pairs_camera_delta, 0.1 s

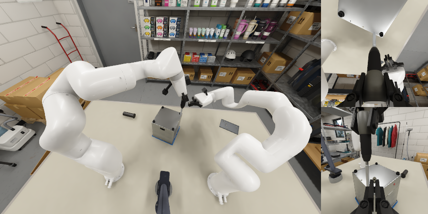R 223 -24 766, -92 31 -25, -40 -67 63, 2. L 144 -64 637, 42 61 67, -3 -73 68, 34. Camera 1568, 0 -68 -73

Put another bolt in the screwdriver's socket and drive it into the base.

R: grip=-1 | L: position x=+0 y=+3 z=+3 grip=-14
